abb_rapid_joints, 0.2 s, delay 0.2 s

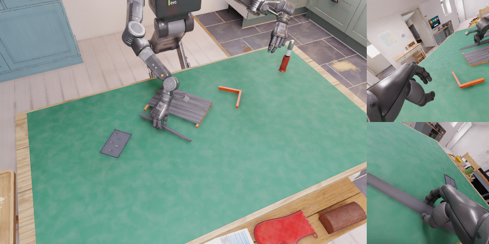R joints 79 24 -114 50 56 -63 106, 636 -331 775, 2 -2 -100, 52 -85 3, 21, tips 14 26 123, 24 63 124, 6 63 124, -10 40 64, -21 39 58. L joints 38 51 -14 90 85 -67 -18, 544 322 1001, 15 -33 -93, -83 47 -31, 28, tips 15 -26 124, 23 -68 125, 6 -68 125, -10 -40 66, -21 -39 60. Torso joints 309. Base. Camera 1476 -574 1826, -59 26 -76, 39 92 1
T_ROB_R: MoveAbsJ [78.8,24.4,-113.8,49.6,56.0,-63.0,105.5], vmax, fine, tool0;
T_ROB_R: g_MoveTo 21.3;
T_ROB_R: Set_thumb [14.1,26.4,123.5];
T_ROB_R: Set_index [23.5,62.7,124.3];
T_ROB_R: Set_middle [6.2,62.9,124.4];
T_ROB_R: Set_ring [-9.5,40.2,64.0];
T_ROB_R: Set_little [-21.4,39.1,57.8];
T_ROB_L: MoveAbsJ [37.9,51.0,-13.5,89.9,84.5,-66.9,-17.7], vmax, fine, tool0;
T_ROB_L: g_MoveTo 27.5;
T_ROB_L: Set_thumb [14.8,-25.7,123.8];
T_ROB_L: Set_index [23.5,-67.9,125.1];
T_ROB_L: Set_middle [6.3,-68.5,125.2];
T_ROB_L: Set_ring [-9.9,-40.1,65.9];
T_ROB_L: Set_little [-21.1,-39.2,59.6];
Set_torso [308.6];
Set_base [0.0,0.0,0.0];

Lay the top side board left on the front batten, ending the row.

T_ROB_R: MoveAbsJ [78.7,24.5,-114.1,50.2,55.4,-63.3,106.3], vmax, fine, tool0;
T_ROB_R: g_MoveTo 16.8;
T_ROB_R: Set_thumb [15.3,30.6,123.1];
T_ROB_R: Set_index [23.5,62.6,124.1];
T_ROB_R: Set_middle [6.0,63.1,124.3];
T_ROB_R: Set_ring [-10.5,41.2,61.4];
T_ROB_R: Set_little [-20.7,40.2,54.8];
T_ROB_L: MoveAbsJ [38.1,50.9,-13.6,89.9,84.4,-66.9,-17.6], vmax, fine, tool0;
T_ROB_L: Set_thumb [14.7,-26.2,124.2];
T_ROB_L: Set_index [23.5,-68.0,125.0];
T_ROB_L: Set_middle [6.2,-67.8,125.1];
T_ROB_L: Set_ring [-9.9,-40.2,65.8];
T_ROB_L: Set_little [-20.7,-39.2,59.1];
Set_base [-0.2,0.0,0.0];
